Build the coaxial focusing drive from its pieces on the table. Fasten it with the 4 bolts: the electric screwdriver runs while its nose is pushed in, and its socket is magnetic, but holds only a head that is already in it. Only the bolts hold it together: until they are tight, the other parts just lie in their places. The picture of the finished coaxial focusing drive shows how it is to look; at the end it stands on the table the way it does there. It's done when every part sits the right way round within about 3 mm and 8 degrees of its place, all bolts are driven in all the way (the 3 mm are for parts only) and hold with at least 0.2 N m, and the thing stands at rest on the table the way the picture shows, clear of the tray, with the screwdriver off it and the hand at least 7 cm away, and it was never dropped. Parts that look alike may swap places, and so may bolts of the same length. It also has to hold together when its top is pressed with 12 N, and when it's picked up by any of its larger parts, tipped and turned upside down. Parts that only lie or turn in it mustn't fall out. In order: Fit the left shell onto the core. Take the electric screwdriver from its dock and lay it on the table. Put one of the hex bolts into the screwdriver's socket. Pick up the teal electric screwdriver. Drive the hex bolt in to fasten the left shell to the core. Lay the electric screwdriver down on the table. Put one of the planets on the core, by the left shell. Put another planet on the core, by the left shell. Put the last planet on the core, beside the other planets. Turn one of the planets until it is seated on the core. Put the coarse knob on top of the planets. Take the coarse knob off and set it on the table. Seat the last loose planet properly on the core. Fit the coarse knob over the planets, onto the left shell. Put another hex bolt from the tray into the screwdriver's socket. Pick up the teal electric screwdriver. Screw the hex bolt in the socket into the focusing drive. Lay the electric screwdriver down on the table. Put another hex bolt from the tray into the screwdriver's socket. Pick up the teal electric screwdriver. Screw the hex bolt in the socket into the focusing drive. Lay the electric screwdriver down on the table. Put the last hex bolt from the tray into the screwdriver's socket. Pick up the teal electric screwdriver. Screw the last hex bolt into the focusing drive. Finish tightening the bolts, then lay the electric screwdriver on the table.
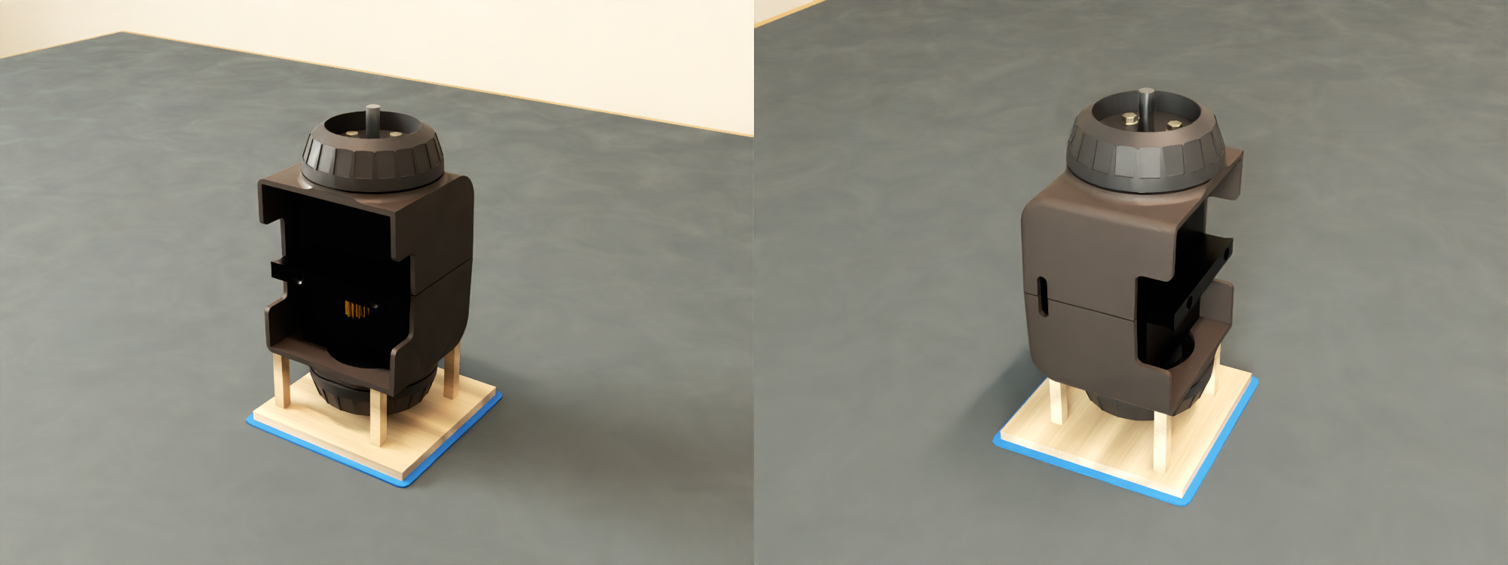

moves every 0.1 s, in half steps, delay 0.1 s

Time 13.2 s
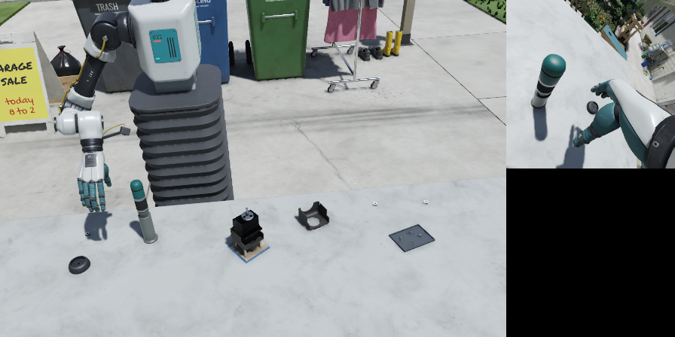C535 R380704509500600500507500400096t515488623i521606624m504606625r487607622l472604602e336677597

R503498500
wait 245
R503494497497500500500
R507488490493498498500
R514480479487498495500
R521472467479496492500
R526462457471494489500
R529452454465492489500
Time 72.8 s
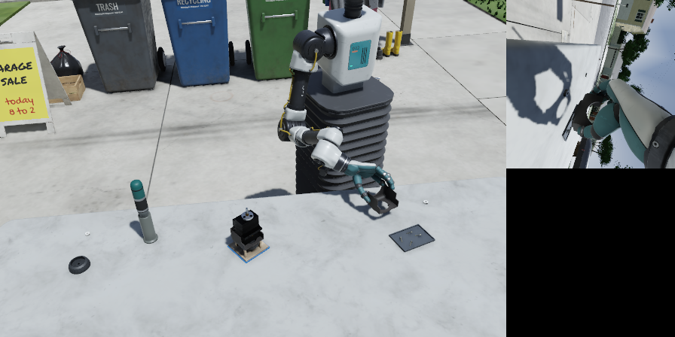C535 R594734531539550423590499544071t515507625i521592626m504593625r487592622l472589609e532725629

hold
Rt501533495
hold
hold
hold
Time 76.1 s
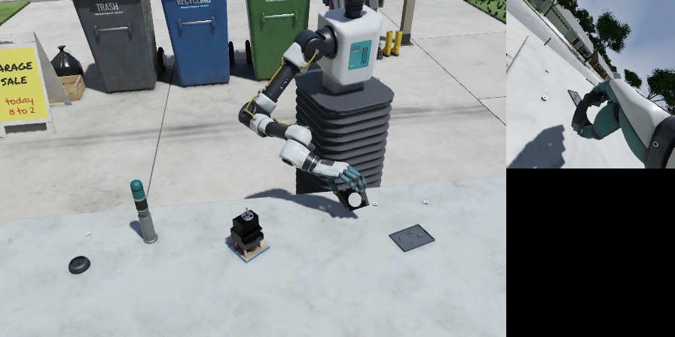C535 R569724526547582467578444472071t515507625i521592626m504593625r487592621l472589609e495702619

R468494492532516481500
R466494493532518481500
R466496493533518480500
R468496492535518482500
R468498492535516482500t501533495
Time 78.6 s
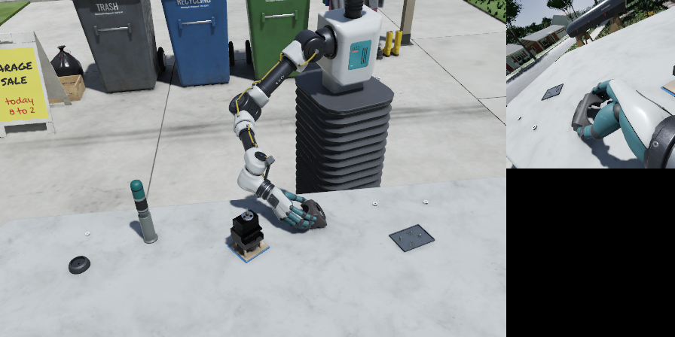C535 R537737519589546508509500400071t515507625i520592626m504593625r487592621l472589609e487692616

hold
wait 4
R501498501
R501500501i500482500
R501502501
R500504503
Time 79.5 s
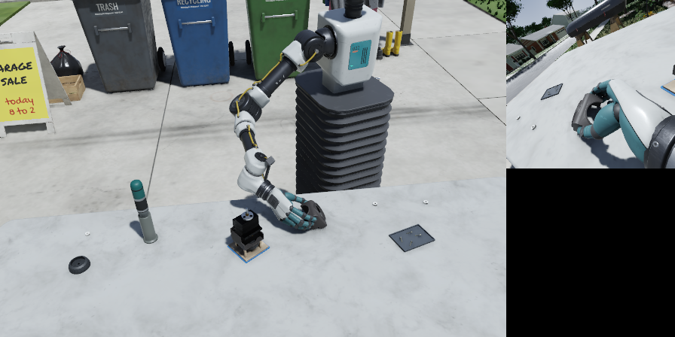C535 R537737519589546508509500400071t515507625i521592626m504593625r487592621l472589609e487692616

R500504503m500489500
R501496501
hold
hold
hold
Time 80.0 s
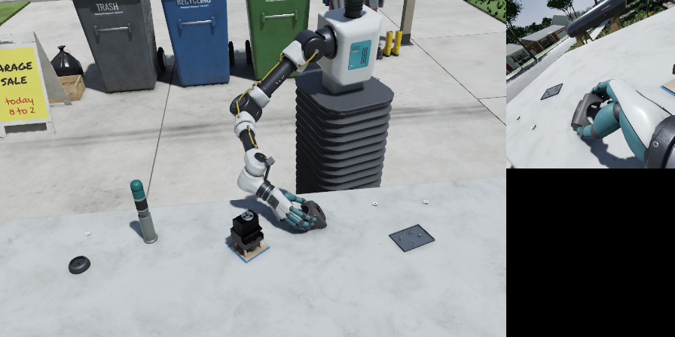C535 R537738519589546508509499400071t516507625i521592626m504593626r487592621l472589609e488693616

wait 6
Rt500533495
hold
hold
hold
hold
Rr501494501
hold
hold
Rr501495500
hold
hold
Rt499533495
hold
hold
Rt500533495
hold
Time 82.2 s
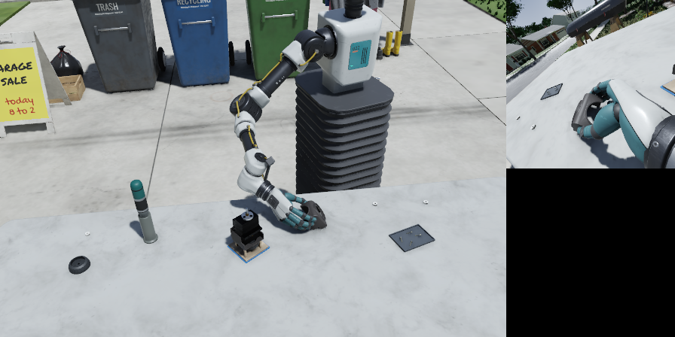C535 R537738519589546508509500400071t515507625i521592626m504593626r488593622l472589609e488692616

hold
hold
hold
hold
hold
hold
Rt501533495
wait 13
Rt501530496i499484500m500490499
Rt500514500i500493501m500495500r500498500
Rt500499500i500501500m500501500r500501500
Rt500498500i500503500m500503500r500503500l500502499
Rt500496500i500505500m500505500r500505500l500504499
Rt500487500i500512499m500513500r500511500l500512495
Rt500483498m500511500r500508500l500512495
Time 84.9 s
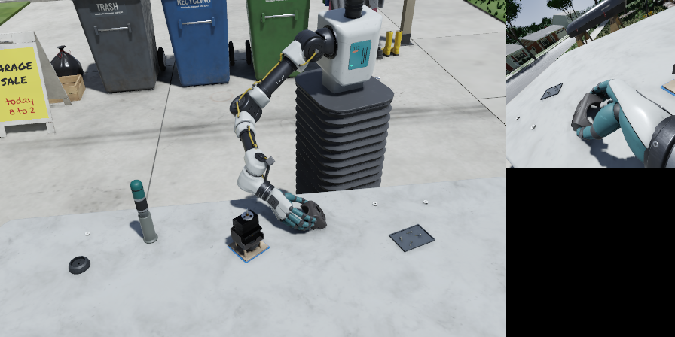C535 R537738519589546508509500400077t515503625i521596626m504596626r487596622l472591608e488693616

Rt500488498r500507500l500510495
Rr500504500
hold
hold
hold
hold
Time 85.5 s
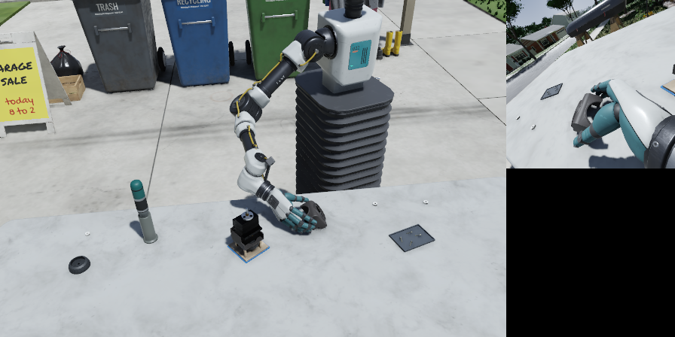C535 R537738519589546508509500400096t515487623i521606624m504607626r487607622l472604602e488693616

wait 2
R491490502
R476482500
R463476498500500503500
R458472498500500506500
R466472499498500513500
R479474501499500520500
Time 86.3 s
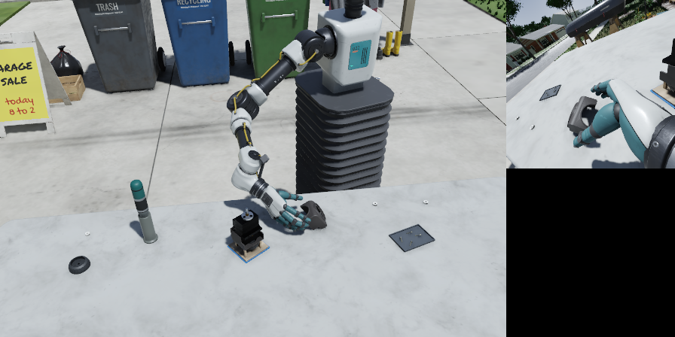C535 R531734518588547508509500400096t515487623i521606624m504607626r487607622l472604602e485688615

R500480503497500530500
R514482503497500535500
R522486504496500539500
R525486504497500541500
R528488504495500542500
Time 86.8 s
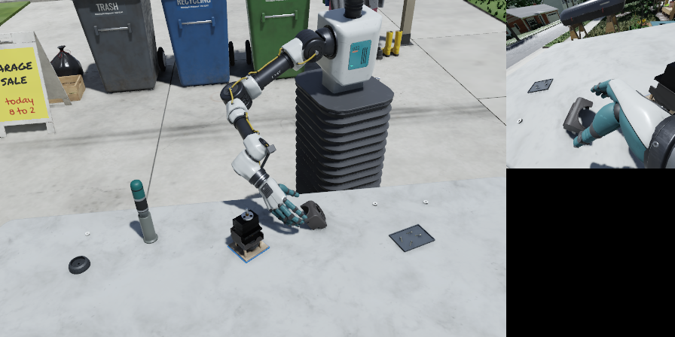C535 R529731518574566507509500400096t515487623i521606624m504607626r487607622l472604602e479680617

R528486504495500542500
R528488504495500542500
R528488504494500541500
R528488504494502541500
R527490503495502542500
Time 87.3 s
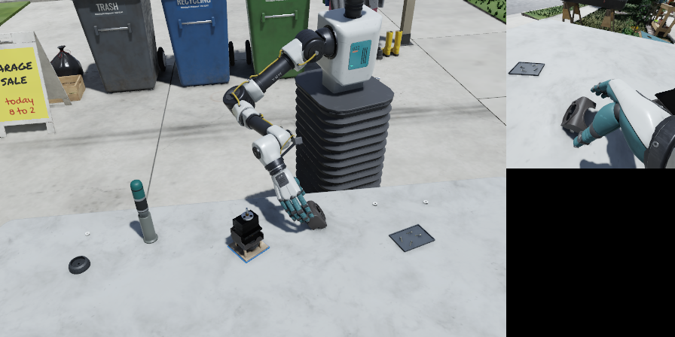C535 R534730519548588505509500400096t515487623i521606624m504607626r487607622l472604602e483687618

R527490503495500542500
R527490503497500541500
R528490504495500542500
R528492504495500542500
R529494505497498544500
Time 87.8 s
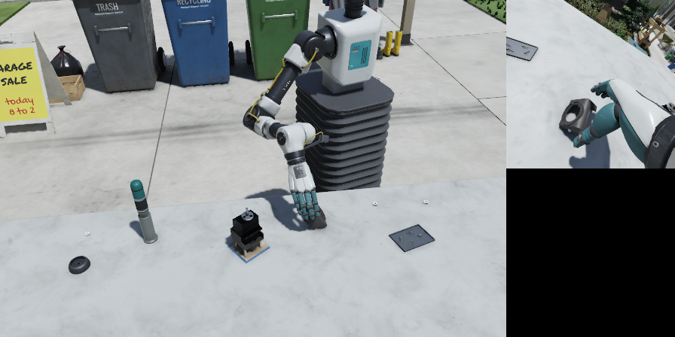C535 R539728519516599501508499400096t515487623i521606624m504607626r487607622l472604602e502706615

R527494505498498542500
R528494504498500542500
R528494504497500544500
R528494504497500544500
R527496505498498542500
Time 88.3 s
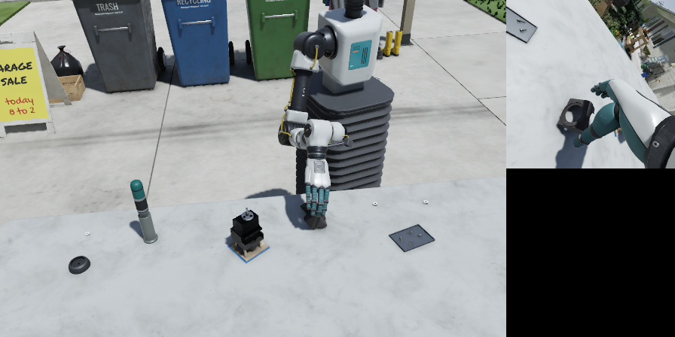C535 R544727519483598498507499400096t515487623i521606624m504607626r487607622l472604602e534720611

R522498504498498537500
R520500504497500530500
R511506503498500518500
R508514503498500510500
R503514503
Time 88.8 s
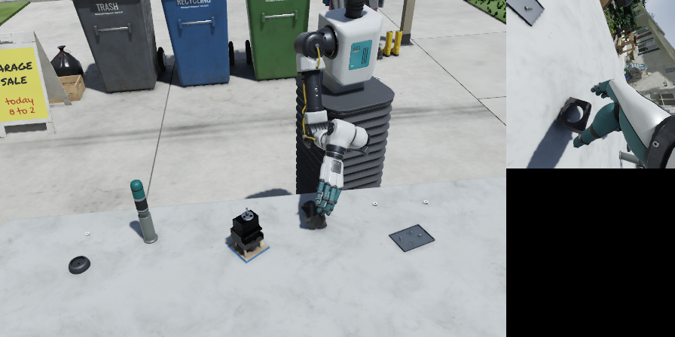C535 R548727520457590497508500400096t515487623i521606624m504607626r487607622l472604602e555722613

R503508503500500503500
hold
R501496501
hold
hold
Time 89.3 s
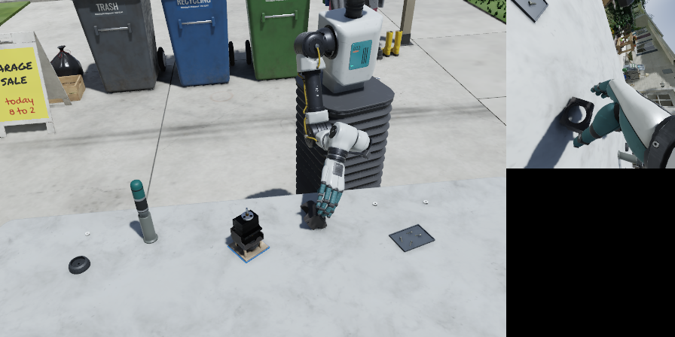C535 R549729520455589496508500400096t515487623i521606624m504607626r487607622l472604602e556722614

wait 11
R500500503
R493514501500498500500
R486528499500496500500
R482536498500496500500
R483532496500496500500
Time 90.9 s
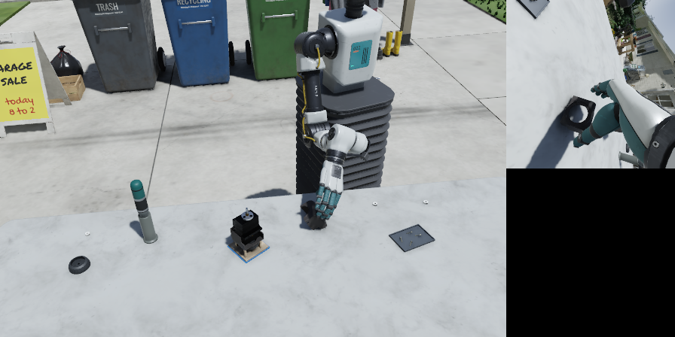C535 R547732520455589496509500400096t515487623i521606624m504607626r487607622l472604602e553723615

R486530499
R487524501
R489522502
R490518501
R496512501
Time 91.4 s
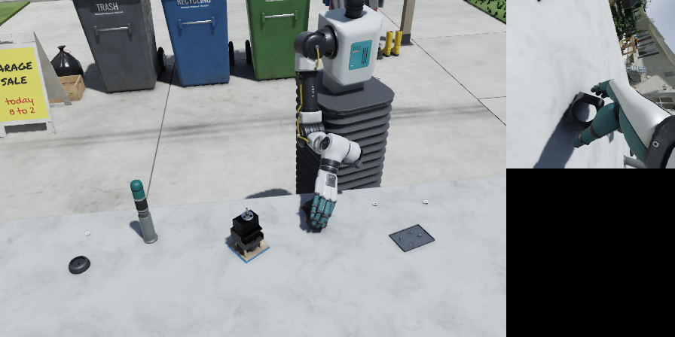C535 R543740519455589495511500401096t515487623i521606624m504607626r487607622l472604602e548724618

R499502501
hold
Rt500509501i500491501m500495499r500495500l500497502
hold
Rt500508501m500495500l500497502
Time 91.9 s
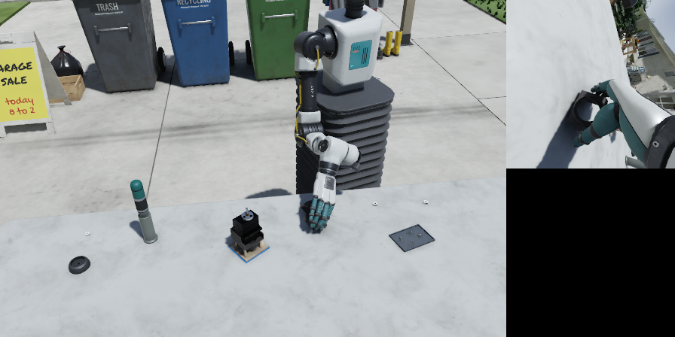C535 R543742519455589495511500401096t515490623i521603625m504605625r487606622l472604603e547724618

Rm500494500r500496500l500496502
Rt500507501i500496501m500497501r500490500l501493504
Rt500518501i500490501m500495500
Rt501531499i499484501m500493500l500495502
Rt502534496i499482500m500491500r500498500
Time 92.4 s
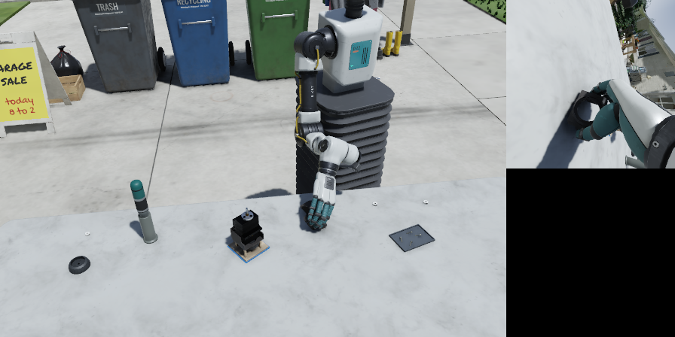C535 R542742519455589495511500401076t515504625i521593626m504598625r487594622l473595607e547724618

Rt502530496i499481500m500493500r500495500
Rt502532495i500477499m500491500l500499500
Rr501494500
Rt501532495
Rr500494500
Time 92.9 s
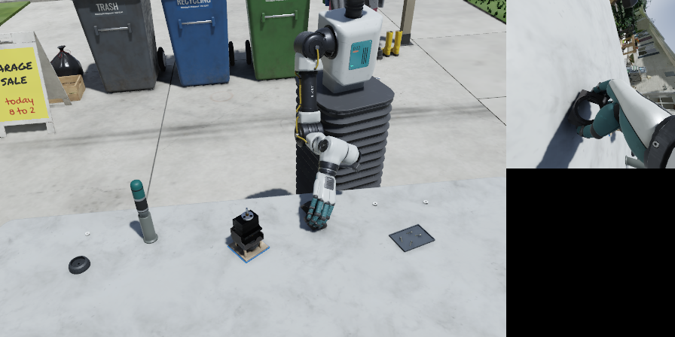C535 R542742519455589495511500401071t516507625i521592626m504593625r487593622l473587610e547724618

Ri499479499m500493500
hold
hold
hold
hold
Rt500533495
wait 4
R501494501
R500480503r501494500
R499460501499500499500
R490440498496504496500
